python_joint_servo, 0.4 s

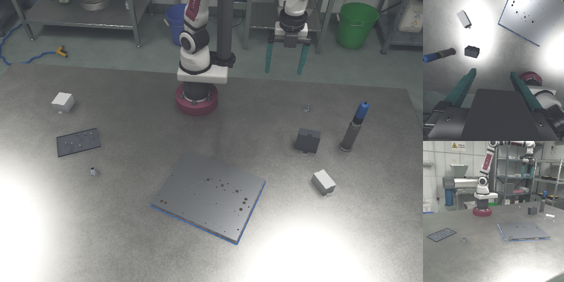R joints -55 8 88 -31 101 24, 204 288 341, 0 1 -100, -1 -100 -1, 80. Camera 1034 167 965, -65 -7 -76, -10 99 0
arm.servo_j([-0.952, 0.135, 1.540, -0.540, 1.765, 0.414])
arm.gripper.move(0.080)

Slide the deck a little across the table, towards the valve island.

arm.servo_j([-0.746, 0.135, 1.703, -0.451, 1.548, 0.357])
arm.gripper.move(0.077)
